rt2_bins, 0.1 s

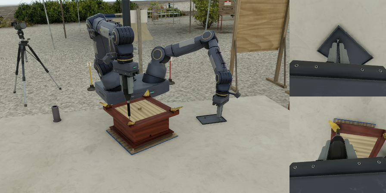R 583 -283 311, 1 1 -100, -95 -31 -1, 31. L 553 296 31, -2 -2 -100, 34 -94 1, 5. Base. Camera 1470 -656 659, -83 42 -37, 47 88 -3

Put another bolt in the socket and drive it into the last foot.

0 127 128 126 128 128 128 205 128 128 126 128 128 128 238 128 128 128
